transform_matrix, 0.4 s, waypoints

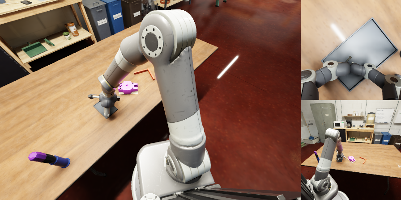R 467 341 22, 7 30 -95, 99 -10 4, 0, tips 0 -13 158, 30 105 171, 0 8 160, -30 105 171. Base. Camera 10 143 720, 56 -11 -82, -19 -98 0
matrix: 0.079 0.995 0.068 0.467 0.949 -0.096 0.300 0.341 0.305 0.040 -0.952 0.022; gripper: 0.000; thumb: 0.000 -0.013 0.158; index: 0.030 0.105 0.171; middle: 0.000 0.008 0.160; ring: -0.030 0.105 0.171
base: 0.000 0.000 0.000

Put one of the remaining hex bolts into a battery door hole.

matrix: 0.076 0.995 0.062 0.479 0.954 -0.090 0.286 0.332 0.290 0.038 -0.956 0.069; thumb: 0.000 -0.011 0.157; index: 0.030 0.112 0.167; middle: 0.000 0.007 0.159; ring: -0.030 0.111 0.167
base: 0.000 0.000 0.001
